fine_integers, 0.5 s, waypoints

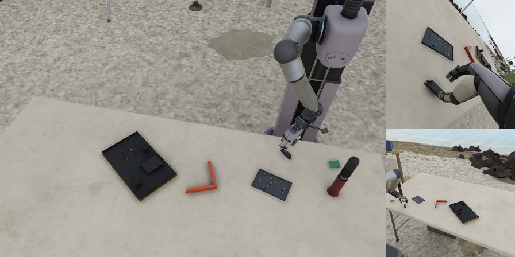R 433 -138 59, -1 0 -100, 68 -73 0, 36, tips 12 15 104, 20 64 106, 5 64 105, -9 34 55. Base. Camera 1314 -364 1125, -64 -15 -76, -22 98 -1
43266,-13766,5918,29248,11460,-93,3564,1228,1545,10429,1954,6365,10562,518,6373,10540,-867,3368,5536,0,0,0

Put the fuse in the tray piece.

43243,-14000,1552,29250,11480,-69,3594,1268,1522,10429,1953,6385,10564,515,6393,10545,-867,3368,5547,-20,1,1
